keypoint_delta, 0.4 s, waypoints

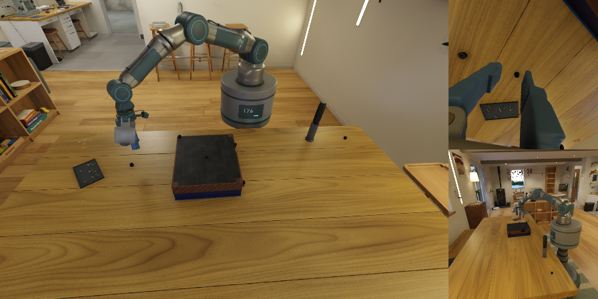R -379 600 685, 1 99 -11, 38 -11 -92, 40. Base. Camera 1467, 1 67 75, 100 -2 0

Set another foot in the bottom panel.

R468535488517501490465494482 B500500500
